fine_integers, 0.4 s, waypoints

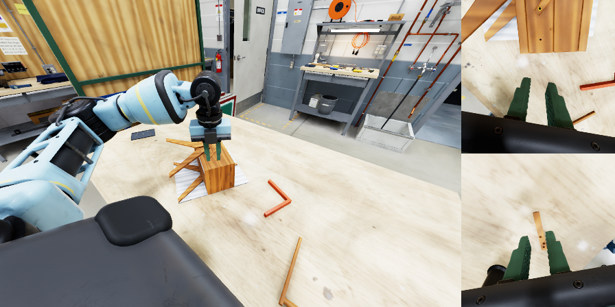R 467 -309 73, 0 0 -100, 72 -69 0, 22. L 447 343 237, 0 0 -100, 71 -71 0, 22. Base. Head 40 38. Camera 186 55 550, 61 50 -62, 64 -77 0
46714,-30855,7317,28888,12274,-66,2198,44663,34256,23738,29000,11991,41,2186,0,0,0,6901,6650

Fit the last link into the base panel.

46486,-30902,3871,29006,11990,9,2198,44637,34248,23722,29000,11993,29,2186,-1,11,0,6898,6651
